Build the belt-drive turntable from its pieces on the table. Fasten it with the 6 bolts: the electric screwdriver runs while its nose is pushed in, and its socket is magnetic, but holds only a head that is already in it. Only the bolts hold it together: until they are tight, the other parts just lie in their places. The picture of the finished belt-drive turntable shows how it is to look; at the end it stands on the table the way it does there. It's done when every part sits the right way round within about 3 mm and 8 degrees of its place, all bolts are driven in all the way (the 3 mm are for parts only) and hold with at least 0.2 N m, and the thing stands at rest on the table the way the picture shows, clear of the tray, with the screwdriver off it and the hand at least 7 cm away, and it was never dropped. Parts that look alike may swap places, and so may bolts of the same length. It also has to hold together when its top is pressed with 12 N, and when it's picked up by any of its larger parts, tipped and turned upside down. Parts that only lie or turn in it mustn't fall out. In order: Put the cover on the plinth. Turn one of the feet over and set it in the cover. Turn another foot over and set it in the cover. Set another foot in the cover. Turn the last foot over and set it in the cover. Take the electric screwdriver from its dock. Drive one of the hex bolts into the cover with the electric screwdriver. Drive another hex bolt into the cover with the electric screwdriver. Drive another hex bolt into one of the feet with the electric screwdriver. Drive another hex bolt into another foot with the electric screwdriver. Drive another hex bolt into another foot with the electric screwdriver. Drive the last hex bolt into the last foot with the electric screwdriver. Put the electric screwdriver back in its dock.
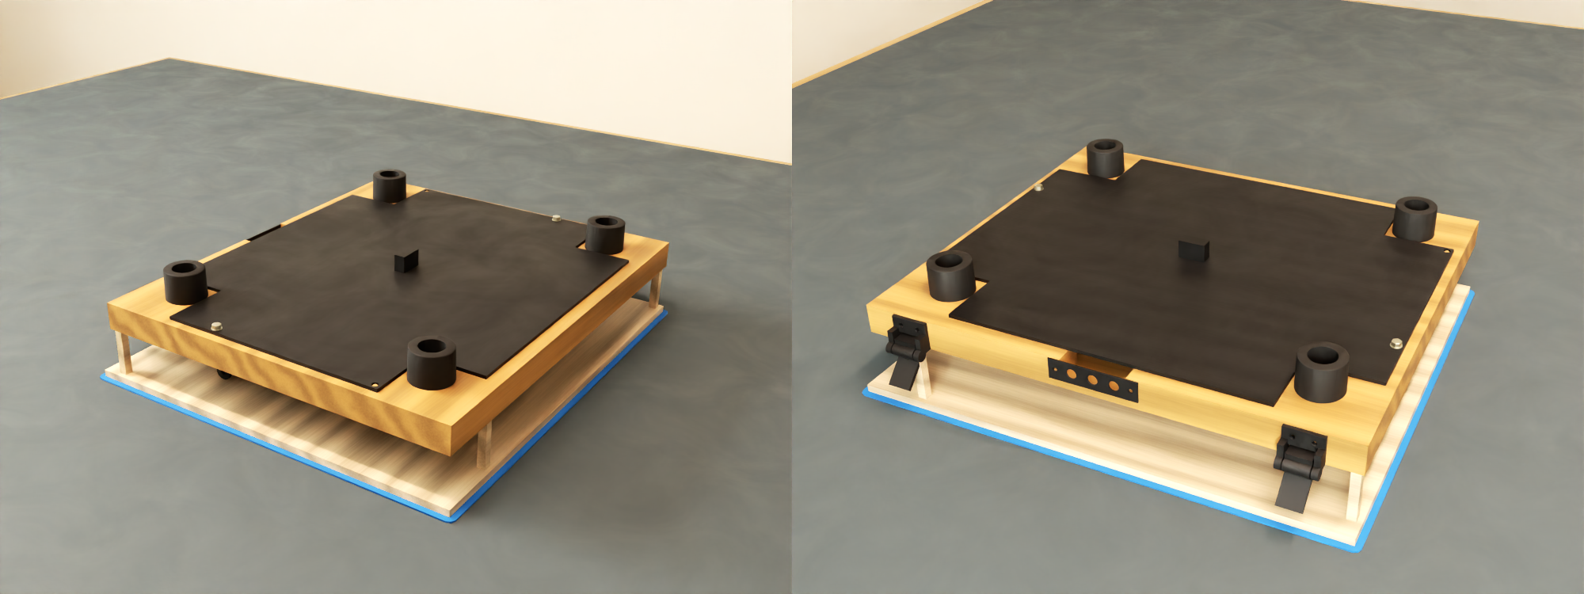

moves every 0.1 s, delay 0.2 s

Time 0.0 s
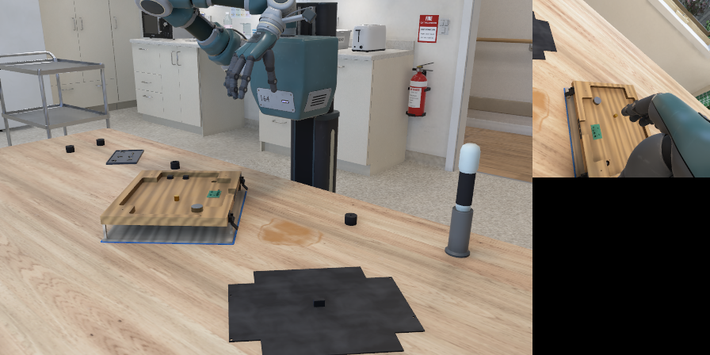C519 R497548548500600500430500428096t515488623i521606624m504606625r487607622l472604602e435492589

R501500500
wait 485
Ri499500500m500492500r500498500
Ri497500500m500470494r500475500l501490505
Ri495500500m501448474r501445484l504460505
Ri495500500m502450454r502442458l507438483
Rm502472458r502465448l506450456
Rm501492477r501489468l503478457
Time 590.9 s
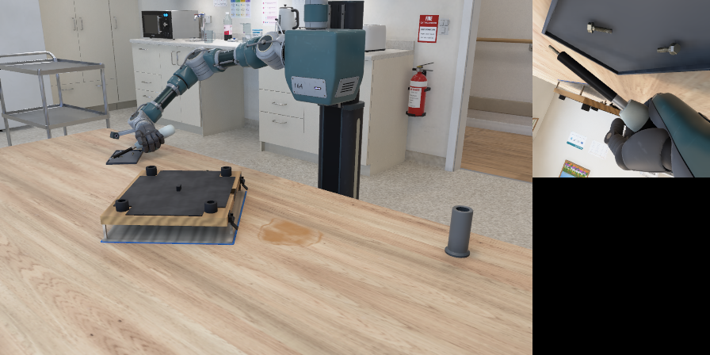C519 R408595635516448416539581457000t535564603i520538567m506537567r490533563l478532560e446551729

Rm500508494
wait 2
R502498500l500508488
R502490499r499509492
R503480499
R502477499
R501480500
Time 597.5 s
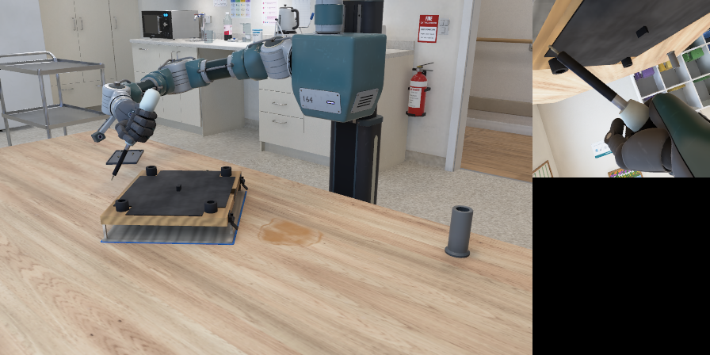C519 R426563517498483402586551489000t535564603i520538567m506537567r490533562l478532559e433552641

R515496450511499485500e495494448
R513501451511499485500
R512510457510499487500
R512518464509499489500
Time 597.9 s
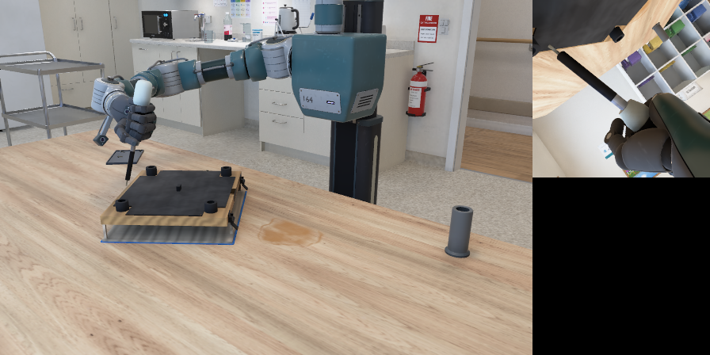C519 R432562492499500400596528499000t535564603i520538567m506537567r491533563l478532559e430551618

R510519475506500492500
R508515483504500494500
R505508492r499509492
Rm499508494
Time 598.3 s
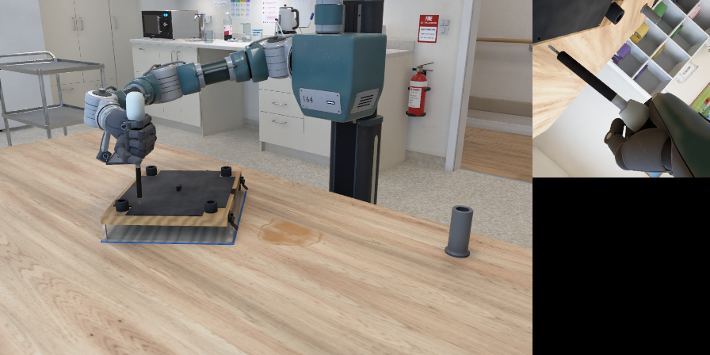C519 R435569481501508400599516502000t535564603i520538567m506537567r491533563l478532559e433554605

R501499500501501500500i500508491
Rr498509493
hold
hold
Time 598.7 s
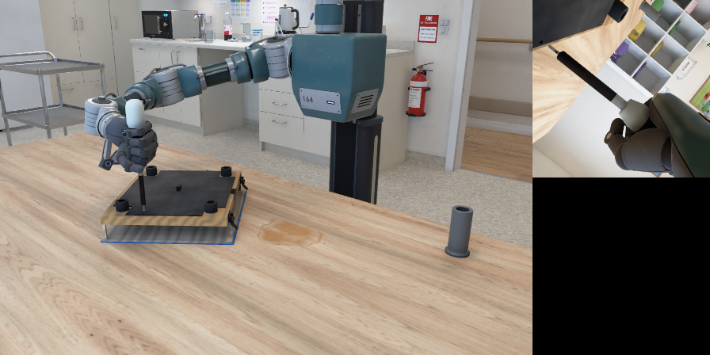C519 R436570479500510400599514502000t535564603i520538567m505537567r491533562l478532559e433554604

hold
Ri501508490
hold
Rm500508493
Rr499509492
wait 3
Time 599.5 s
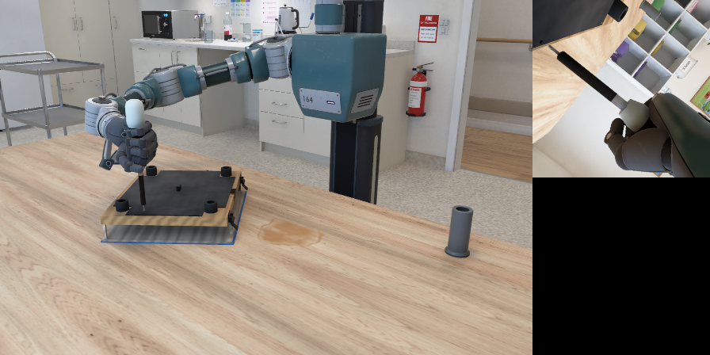C519 R436570479500510400599514502000t535564603i520538567m505537567r490533562l478532559e433554604

hold
Rm500508494r500509493
hold
hold
hold
hold
Rr499509492
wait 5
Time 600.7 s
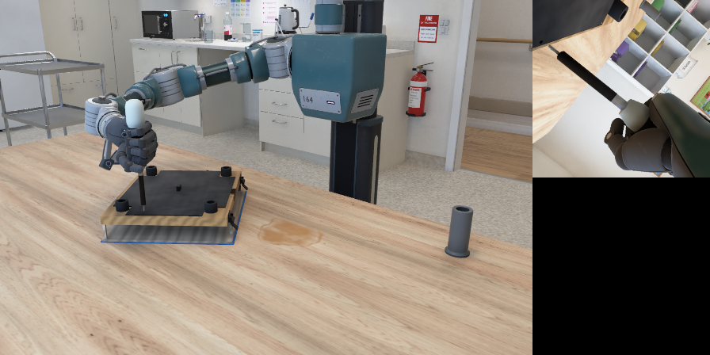C519 R436570479500510400599514502000t535564603i520538567m505537567r491533563l478532559e433554604

hold
Rr498509493
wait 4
Rr499509492
hold
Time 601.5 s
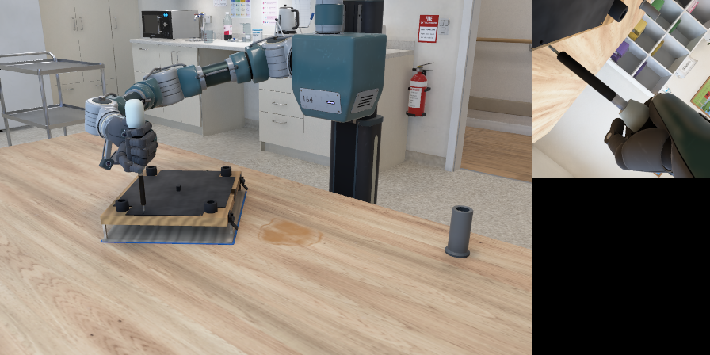C519 R436570479500510400599514502000t535564603i520538567m505537567r490533563l478532559e433554604

hold
Rm500508493
Rl501508488
hold
hold
Rl500508489
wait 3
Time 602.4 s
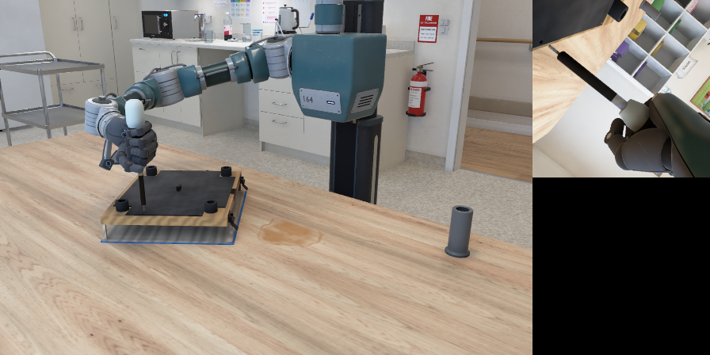C519 R436570479500510400599514502000t535564603i520538567m506537567r490533562l478532559e433554604

hold
hold
Rm500508494
Rr500509493
hold
hold
Rr499509493
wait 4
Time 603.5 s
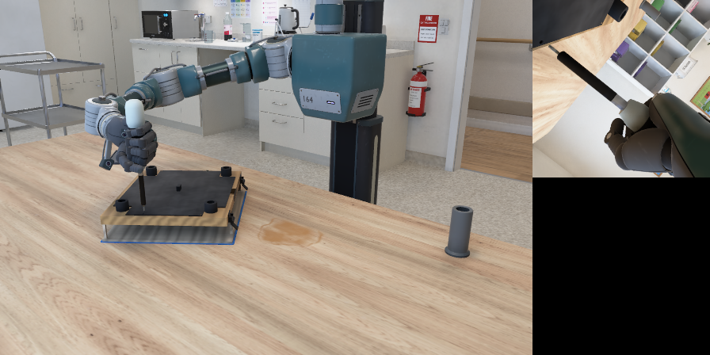C519 R436570479500510400599514502000t535564603i520538567m506537567r491533563l478532559e433554604

hold
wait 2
Rr498509493
Rm499508494
Rl500508490
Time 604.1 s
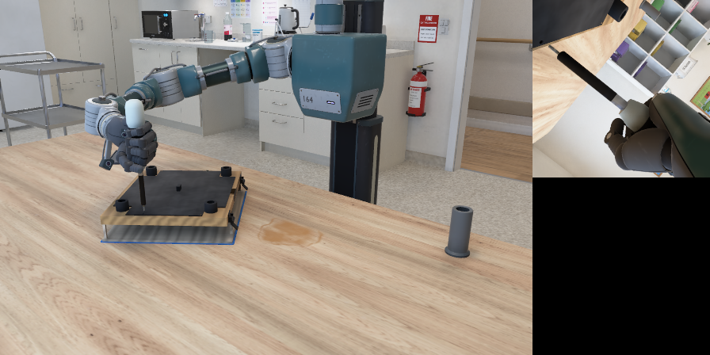C519 R436570479500510400599514502000t535564603i520538567m505537567r490533563l478532559e433554604

hold
hold
hold
hold
Rr499509492
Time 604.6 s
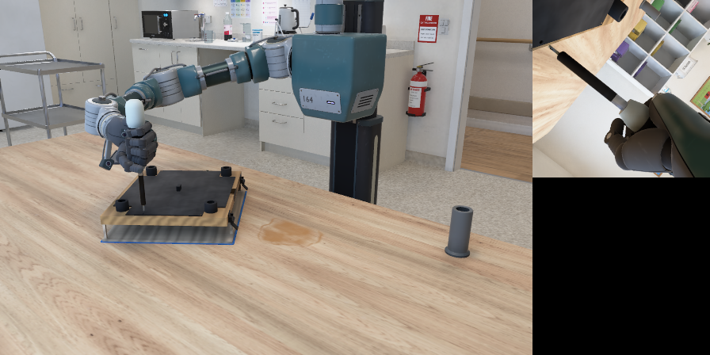C519 R436570479500510400599514502000t535564603i520538567m505537567r490533563l478532560e433554604

hold
hold
Rm500508493l500508489
hold
Ri501508490r500509492
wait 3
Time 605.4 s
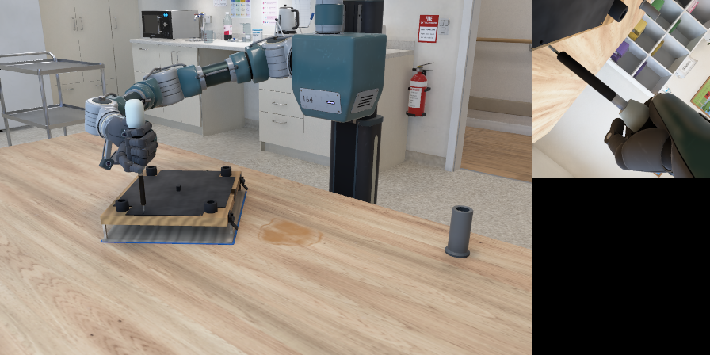C519 R436570479500510400599514502000t535564603i520538567m505537567r491533562l478532560e433554604

Rm500508494
Rr499509493
hold
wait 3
Rl501508489
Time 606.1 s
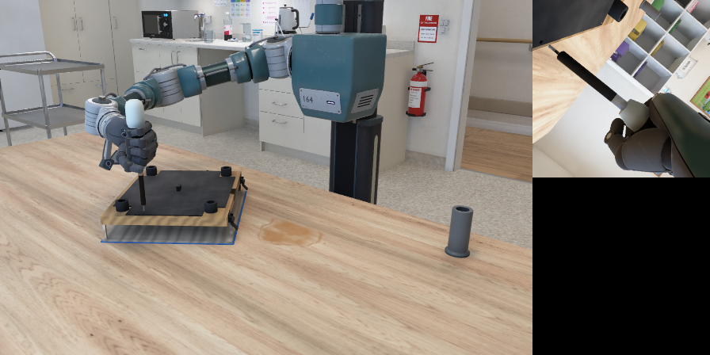C519 R436570479500510400599514502000t535564603i520538567m506537567r491533563l478532560e433554604

hold
Rr498509492
hold
Rl500507489
Rl499510488
hold
hold
hold
Rr499509493
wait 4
Ri500508490
hold
hold
hold
Rr500509492
hold
Rm500508493
Ri501508490
hold
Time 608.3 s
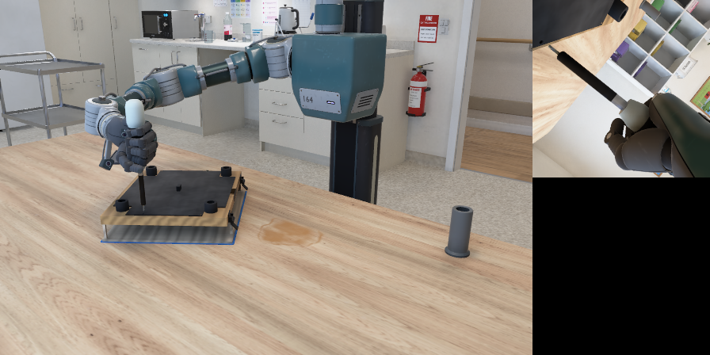C519 R436570479500510400599514502000t535564603i520538567m506537567r491533562l478532559e433554604

hold
Rr499509493
hold
hold
hold
hold
Rr498509493
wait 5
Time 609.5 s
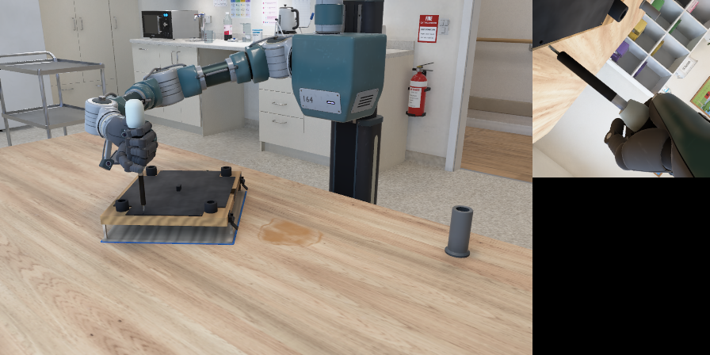C519 R436570479500510400599514502000t535564603i520538567m506537567r490533563l478532559e433554604

Rm499508494r499509492
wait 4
Rl499509488
Rm500508494
hold
Rr500509493
R501502500l500509489
R500504500501499501500
hold
hold
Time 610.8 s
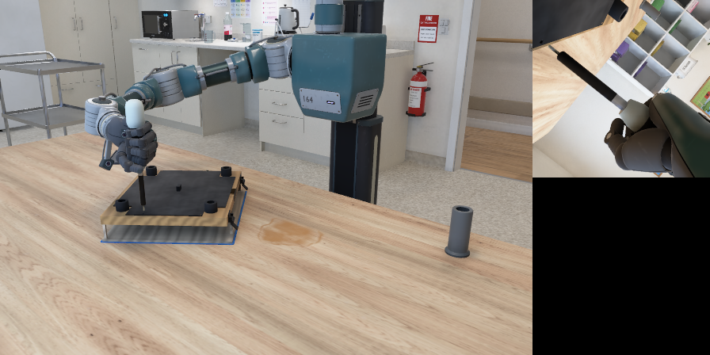C519 R435571479501510400599514502000t535564603i520538567m505537567r491533563l478532559e433554604

hold
hold
Rr499509492
hold
Rm500508493
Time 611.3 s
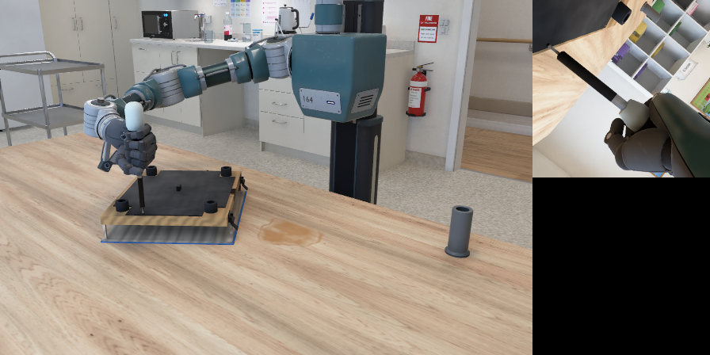C519 R435572479501510400599515503000t535564603i520538567m505537567r491533563l478532559e433554603

hold
hold
Rr498509493
hold
Rl500509488
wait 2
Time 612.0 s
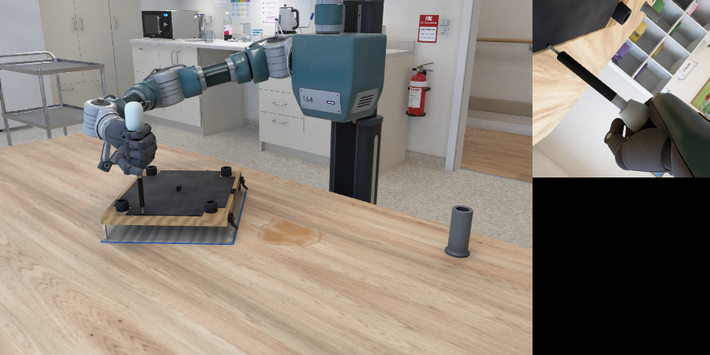C519 R435572479501510400599515502000t535564603i520538567m505537567r490533563l478532559e433554603

Rm500508494
hold
R501500500
R501501500
R501502500r499509492
R501501500
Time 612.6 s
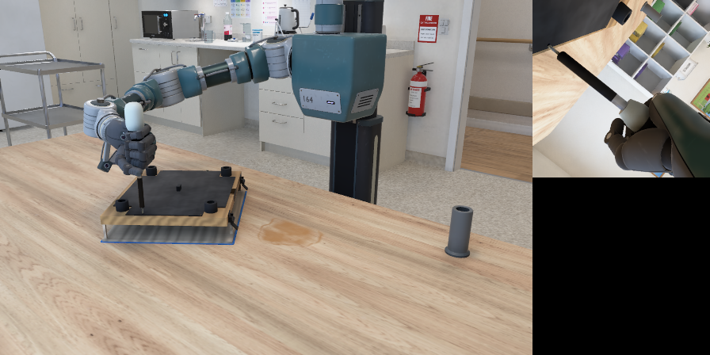C519 R435572479501510400599515502000t535564603i520538567m506537567r490533563l478532559e433555603

hold
R502502500r500509493
Rl501508489
R501501500
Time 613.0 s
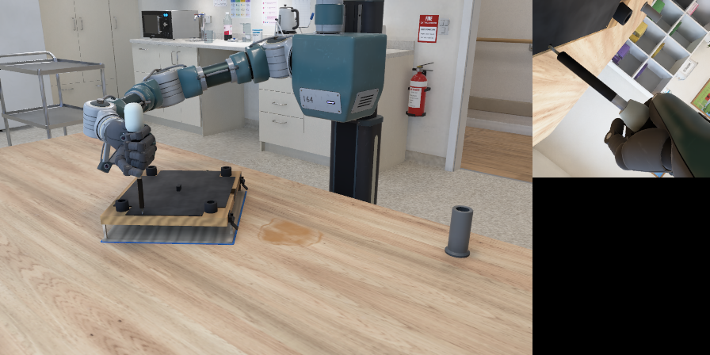C519 R435572479501510401599515503000t535564603i520538567m506537567r491533562l478532559e433555603

R501501500500501499500
Rl500508489
hold
Rr499509493
hold
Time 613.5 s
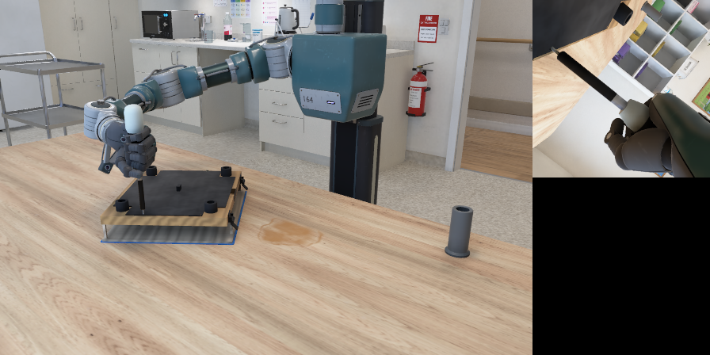C519 R435573479500510401599514502000t535564603i520538567m506537567r491533563l478532559e433555603

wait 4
Rr498509492
hold
hold
Ri500508490
hold
hold
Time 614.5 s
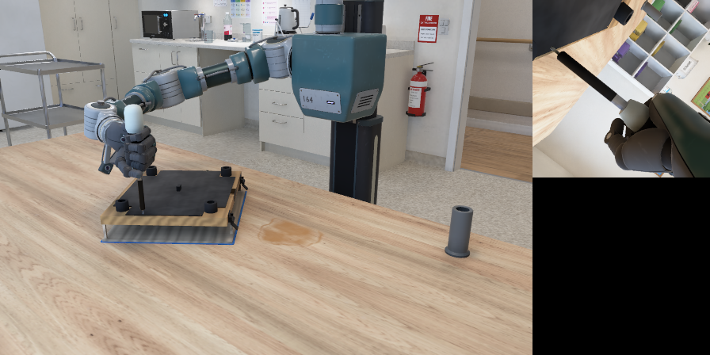C519 R435573479500510401599514502000t535564603i520538567m506537567r490533562l478532559e433555603

Rr499509493
hold
hold
Ri501508490
R502500500
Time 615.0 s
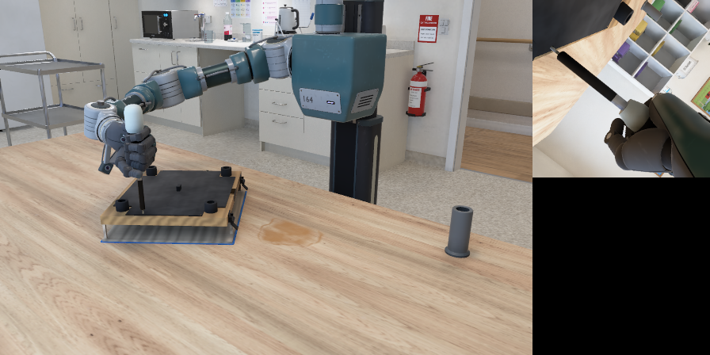C519 R435573479500510401599514502000t535564603i520538567m506537567r490533563l478532559e433555603

R502501500
R501502499
R501502499
hold
R501500500500500501500
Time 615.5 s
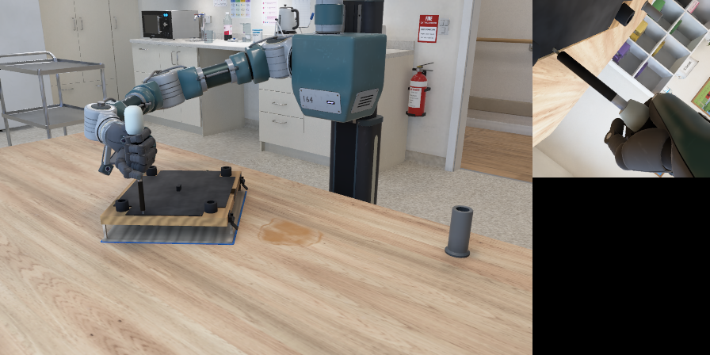C519 R435574479500510401599514502000t535564603i520538567m506537567r490533563l478532559e433556603

hold
R501500500r500509493
hold
R501501501
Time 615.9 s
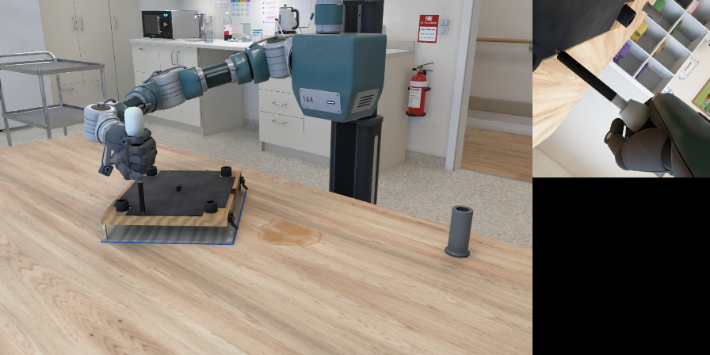C519 R435574479500510401599514502000t535564603i520538567m506537567r491533563l478532559e433556603

R501501500m499508494
hold
hold
Rr499509492
hold
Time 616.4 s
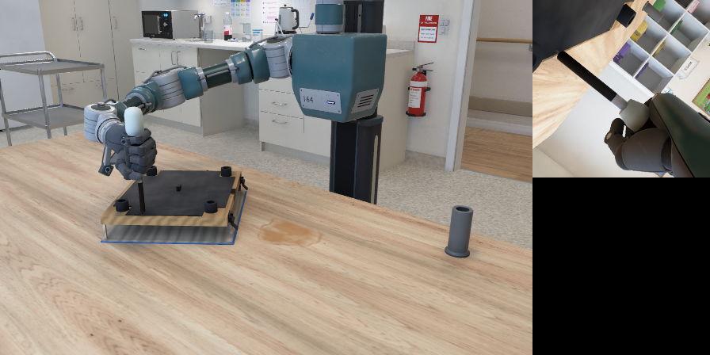C519 R435574479500511401599514502000t535564603i520538567m505537567r491533562l478532559e433556603

hold
R501502499
hold
R502502500m500508493
R502502500r498509493
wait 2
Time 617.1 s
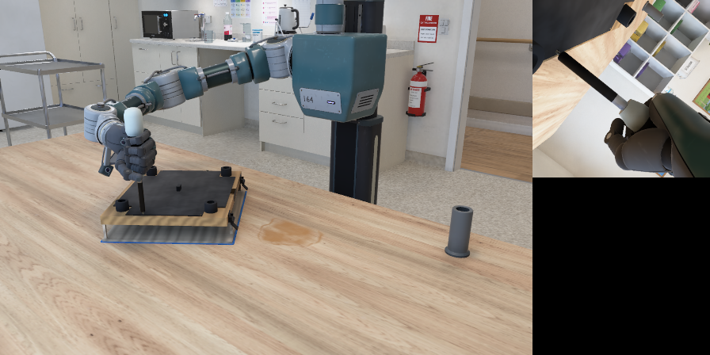C519 R435574479500511401599514502000t535564603i520538567m505537567r491533562l478532559e433556603

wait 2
R501502500
hold
Rm500508494r499509493
R501503500
hold
Rr500509492l500508490
hold
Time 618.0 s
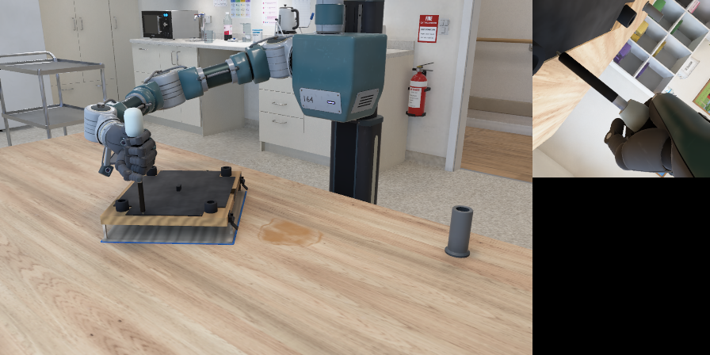C519 R435575479500511401599514502000t535564603i520538567m505537567r490533563l478532559e434556602

R502503499
hold
hold
hold
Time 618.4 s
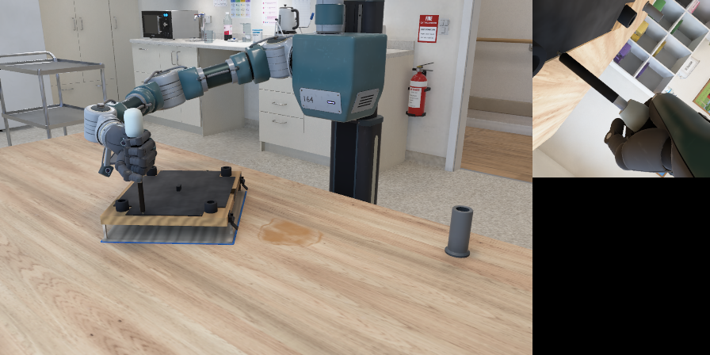C519 R435575478500511401599514502000t535564603i520538567m505537567r491533562l478532560e434556602

R501503500
Rr499509493l500508489
hold
R501503500
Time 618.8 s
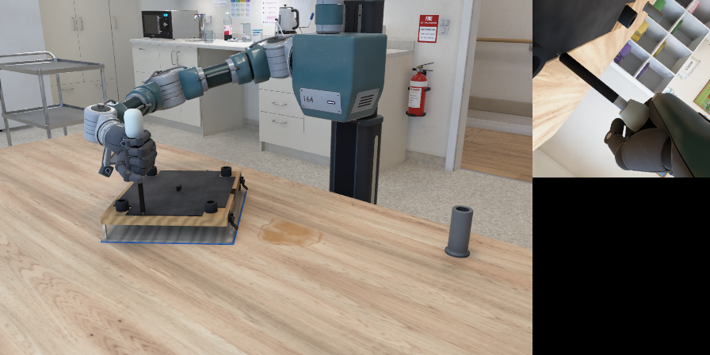C519 R435575478500511401599514502000t535564603i520538567m505537567r491533563l478532559e434556602

hold
R502504500
hold
hold
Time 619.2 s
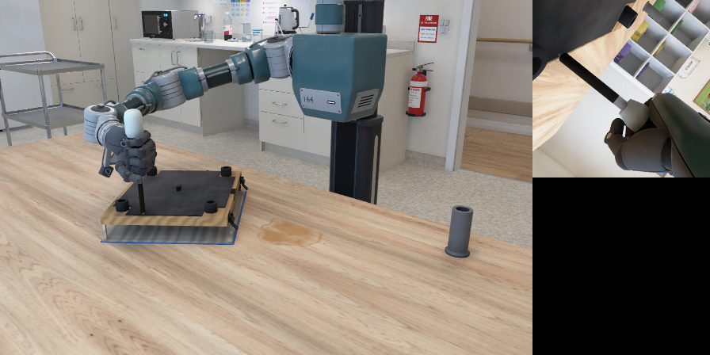C519 R435575478500511401599513502000t535564603i520538567m505537567r491533563l478532559e434556602

R501503500
hold
hold
hold
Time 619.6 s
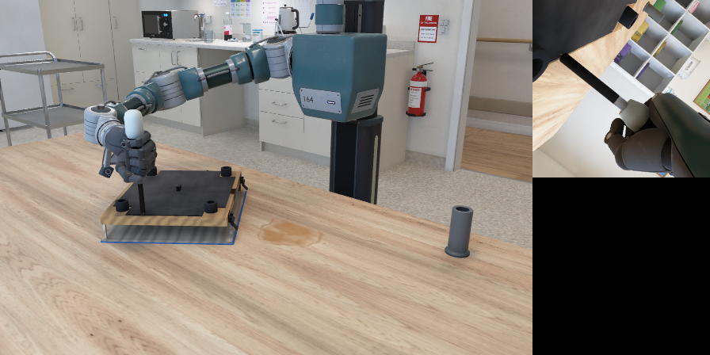C519 R435576478500511401599513502000t535564603i520538567m505537567r491533563l478532559e434556602

R502503500r498509492
hold
R501503500
hold
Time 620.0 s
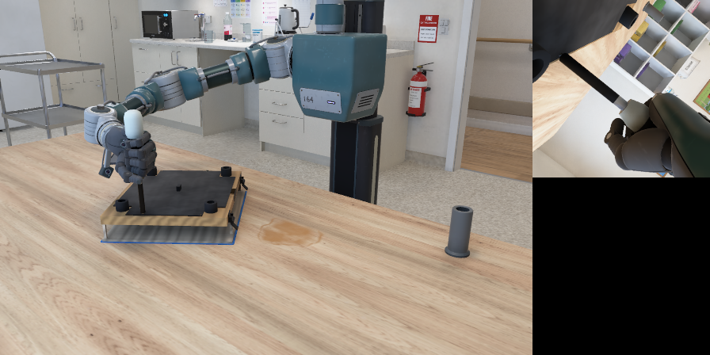C519 R435576478500511401599513502000t535564603i520538567m505537567r490533563l478532559e434556602

R501504500
Rm501508493
Rr499509492
Rl501508489
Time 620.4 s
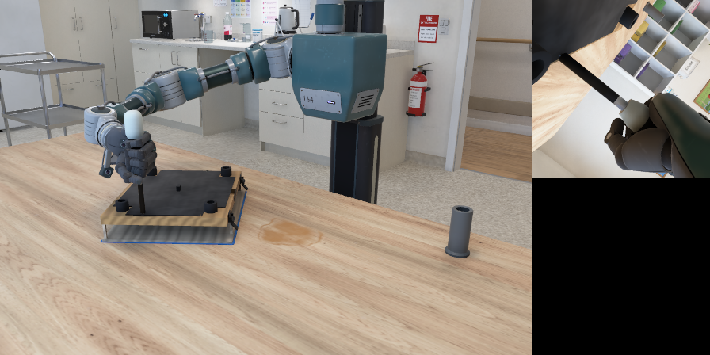C519 R435576478500511401599513502000t535564603i520538567m506537567r490533563l478532559e434556602

hold
Rm500508494r500509493
hold
Rm499508494
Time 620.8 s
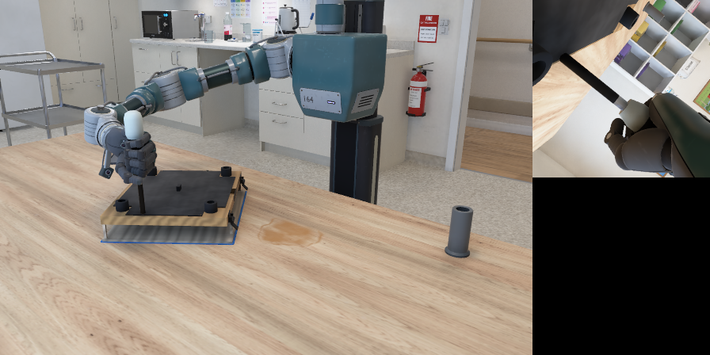C519 R435576478500511401599513502000t535564603i520538567m506537567r490533562l478532559e434556602

hold
Rl500508489
hold
hold
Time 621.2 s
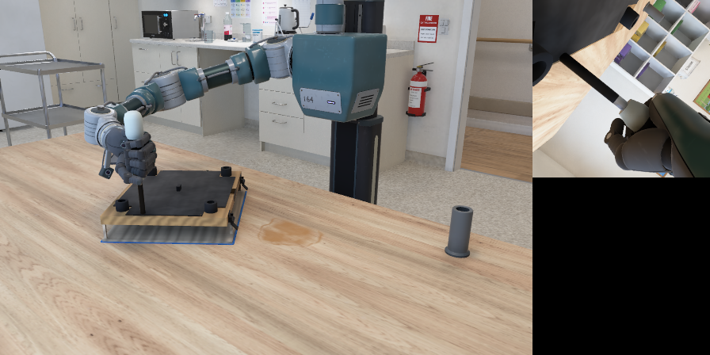C519 R435576478500511401599513502000t535564603i520538567m505537567r491533563l478532559e434556602

hold
Rr499509492
hold
hold
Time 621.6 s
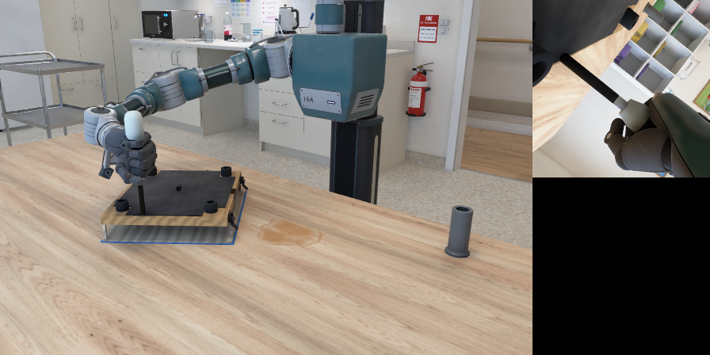C519 R435576478500511401599513502000t535564603i520538567m505537567r491533563l478532560e434556602

hold
hold
R502503500
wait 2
Rr498509492
Rm500507493
hold
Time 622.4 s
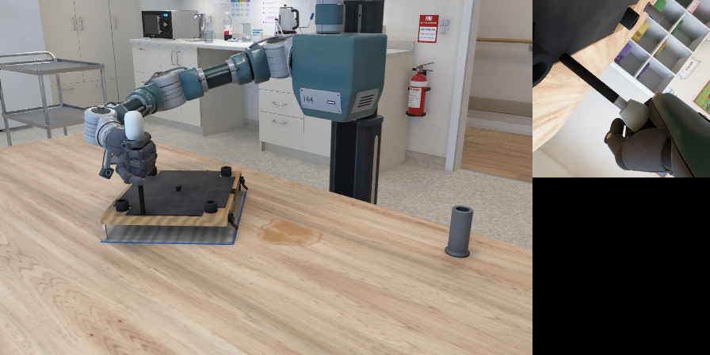C519 R435576479500511401599514502000t535564603i520538567m505536567r490533562l478532559e434556602

Rr499509492
hold
hold
Rl500508488
hold
hold
hold
Rm500508494
Rr500509492
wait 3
R502502500r499509493
R502499501
R502496501
R502493501
R502490501l501508489
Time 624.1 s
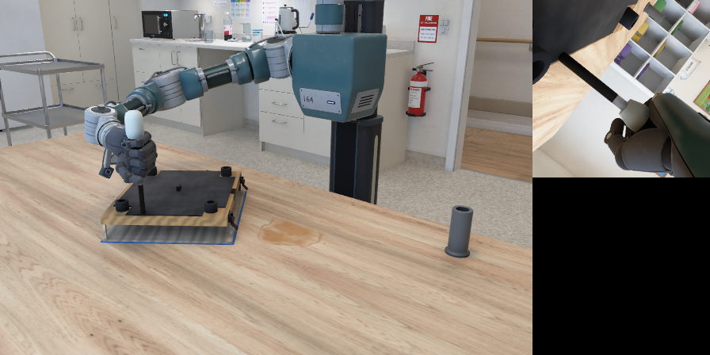C519 R435575479500511401599514502000t535564603i520538567m506537567r491533563l478532559e434556603

R502484500
R503486500
hold
hold
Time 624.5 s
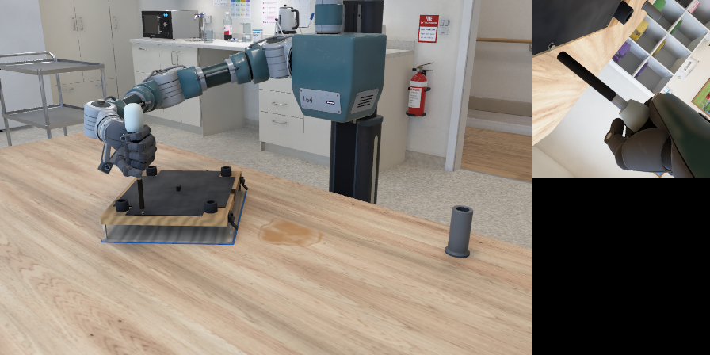C519 R435571479500510400599514502000t535564603i520538567m506537567r491533563l478532559e433554603

R502499500
Rl500508489
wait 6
Rr498509493
hold
hold
hold
hold
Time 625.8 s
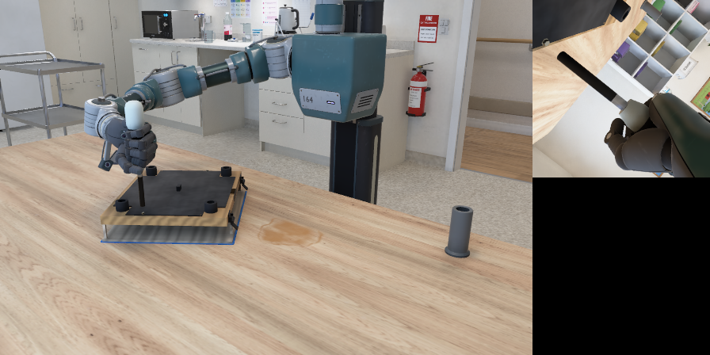C519 R435571479500510400599514502000t535564603i520538567m506537567r490533563l478532560e433554603

hold
Rr499509492
hold
hold
hold
hold
Rr500509493
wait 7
Rr499509493
hold
hold
hold
Rr498509492
hold
hold
Rl500508490
hold
hold
hold
Rr499509493
hold
hold
hold
hold
Rr500509492
Rl501508489
hold
hold
Rl500508489
hold
hold
Rr499509492
hold
hold
hold
hold
hold
hold
Rr498509493
hold
hold
hold
Rr499509492
Rm499508494
hold
hold
hold
hold
hold
Rm500508493
hold
Rr500509492
hold
hold
hold
hold
Rl500508488
Rm500508494
hold
Rr499509493
hold
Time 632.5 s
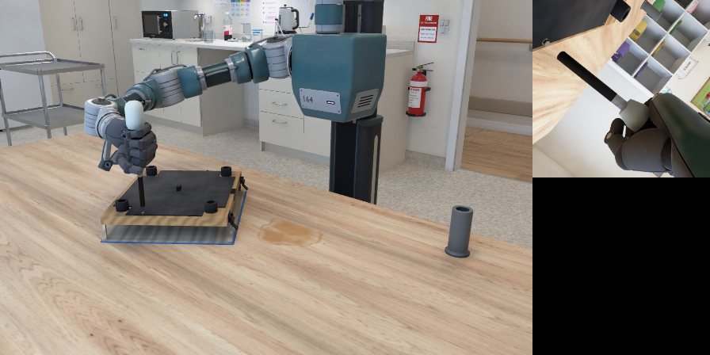C519 R435571479500510400599514502000t535564603i520538567m505537567r491533563l478532559e433554603

hold
hold
Rl500508489
hold
Rr498509492
hold
hold
hold
hold
hold
Rr499509493
hold
hold
hold
hold
hold
Rm500508493r500509492
hold
hold
hold
hold
hold
Rr499509493
hold
hold
hold
Rl501508489
hold
hold
Rr498509493
Rm500508494
Rl500508489
hold
hold
Rr499509492
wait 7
Rr500509493
hold
hold
hold
hold
hold
Rr499509492
hold
hold
hold
hold
Rr498509493
hold
hold
Rm499508493
hold
hold
Rr499509492
hold
hold
hold
Rm500508494
hold
Rr500509493
hold
hold
hold
hold
hold
hold
Rr499509492
hold
Rl500508490
Rm500508493
hold
hold
hold
hold
R501498501r498509493
R501490501l500508489
R501480501
R501475501
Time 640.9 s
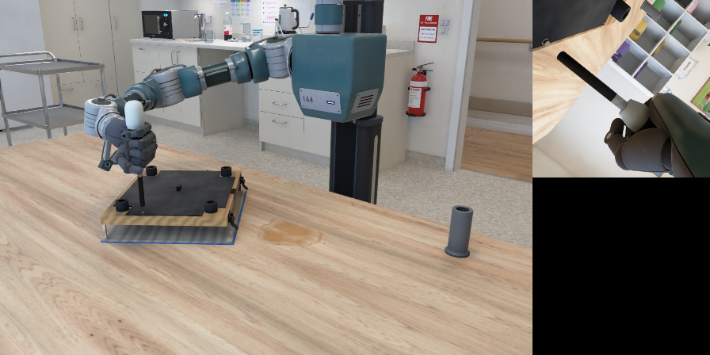C519 R435568479500509400599514502000t535564603i520538567m505537567r490533563l478532560e433554604

R501477501
R501485500m500508494r499509492
hold
Ri501508489
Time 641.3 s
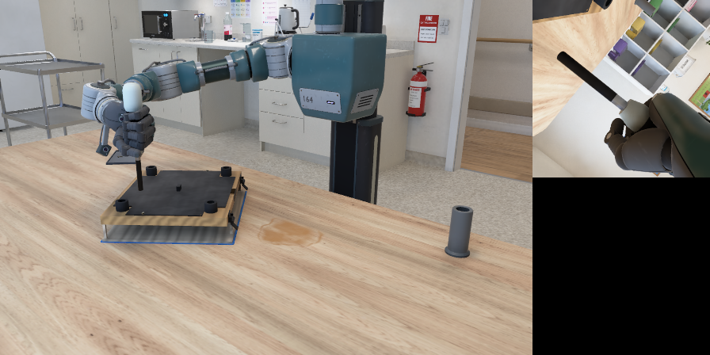C519 R435561479500510400599514502000t535564603i520538567m505537567r490533563l478532560e432549604

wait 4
Rr500509492
B495497500
B487493500
Ri500508490 B477487500
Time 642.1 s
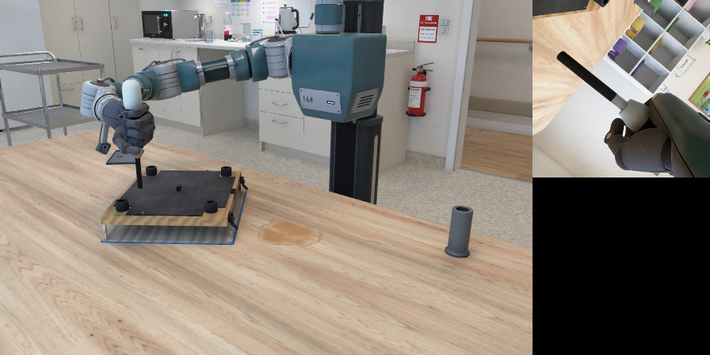C519 R435561479500510400599514502000t535564603i520538567m506537567r491533562l478532559e432549604

B467482500
B458477500
B451473500
Rl501508489 B447470500
